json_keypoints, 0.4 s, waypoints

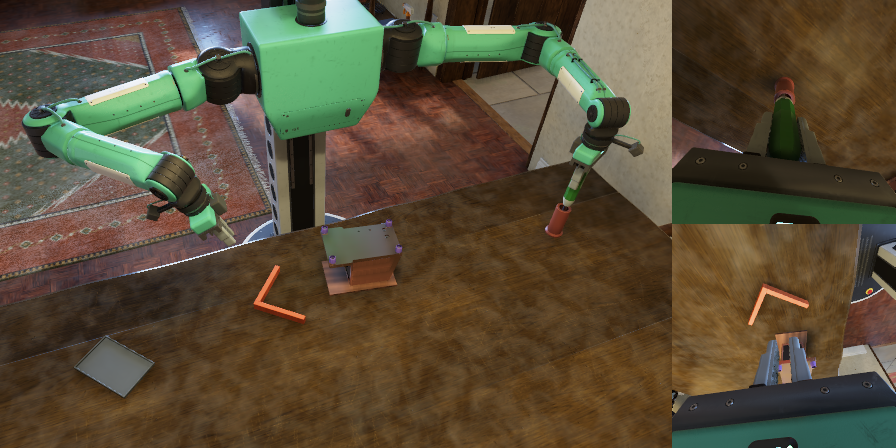R 455 -334 225, 4 42 -91, -100 9 0, 14. L 530 564 190, -1 -1 -100, 43 -90 0, 29. Camera 1303 -425 1096, -65 27 -71, 36 93 2
{"right": {"points": [450.5, -384.8, 333.2, 471.8, -335.6, 224.5, 438.2, -332.6, 224.5]}, "left": {"points": [531.2, 564.4, 310.5, 541.1, 541.7, 190.5, 519.9, 585.9, 190.5]}}

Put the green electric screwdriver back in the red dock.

{"right": {"points": [450.4, -385.2, 333.1, 471.7, -335.8, 224.5, 438.0, -332.8, 224.5]}, "left": {"points": [530.4, 563.2, 291.1, 534.2, 553.2, 171.1, 525.1, 572.2, 171.1]}}
